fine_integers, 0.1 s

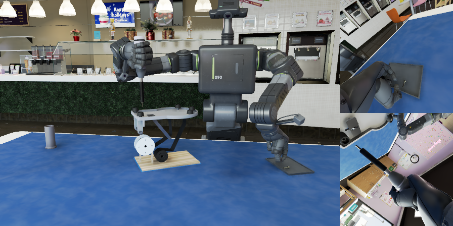R 683 -298 379, 100 2 -8, -3 99 -11, 0, tips 36 63 103, 20 35 71, 5 34 71, -9 30 66, -21 28 66. L 536 186 22, 6 13 -99, 89 -46 -1, 3, tips 17 -34 106, 18 -60 108, 7 -44 74, -10 -40 66, -21 -39 59. Base. Camera 1491 -43 381, -97 -17 -20, -18 98 -1
68298,-29769,37869,-1075,16508,-735,0,3557,6311,10284,1961,3539,7126,544,3388,7097,-875,2977,6618,-2140,2825,6569,53641,18606,2202,-26151,-15819,-1786,260,1714,-3420,10622,1804,-6001,10811,664,-4359,7437,-983,-3998,6622,-2086,-3937,5926,0,0,0

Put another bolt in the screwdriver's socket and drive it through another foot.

68092,-30751,36679,-1109,16569,-755,0,3433,6543,10169,2139,4546,5431,489,4287,5696,-1083,4368,5504,-2218,4044,4623,53639,18662,2222,-26141,-15857,-1813,263,1714,-3371,10620,1784,-6013,10804,660,-4368,7456,-988,-3996,6627,-2068,-3939,5935,-1,0,1
